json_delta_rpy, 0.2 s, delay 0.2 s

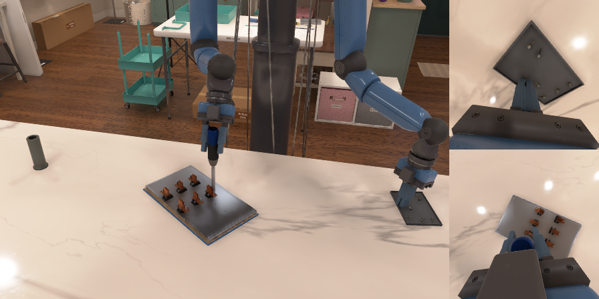R 463 -90 180, 51 0 -86, 0 -100 0, 35. L 361 450 17, 13 -14 -98, 72 69 -1, 2. Camera 1369 166 747, -83 -20 -52, -24 97 0

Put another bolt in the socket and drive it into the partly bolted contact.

{"right": {"position": {"x": -0.8, "y": -0.2, "z": -0.1}, "grip": 0.00}, "left": {"position": {"x": 0.1, "y": 0.0, "z": 0.0}, "grip": 0.05}}
